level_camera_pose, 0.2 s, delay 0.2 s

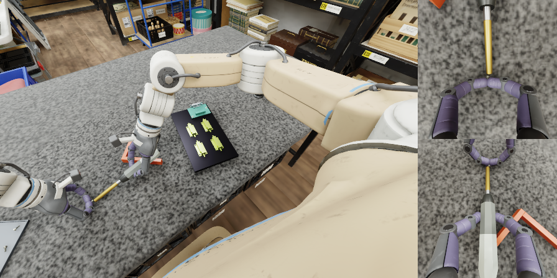R -218 466 249, -43 86 -29, -59 -2 81, 20, tips 0 -18 145, 0 19 146. L -337 513 164, 23 96 18, 61 0 -80, 0, tips 0 7 129, 0 -6 130. Base. Head -37 52. Camera 512, 0 79 61, 100 0 0
R445616312457586471441498581020t500500500i500500500 L416628291523596518561500420000t500500500i500500500 B500500500 E500500

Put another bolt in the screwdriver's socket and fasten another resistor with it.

R444617311457586471441498581005t500534480i500455470 L416629291523596518561500420000t500493496i500513490
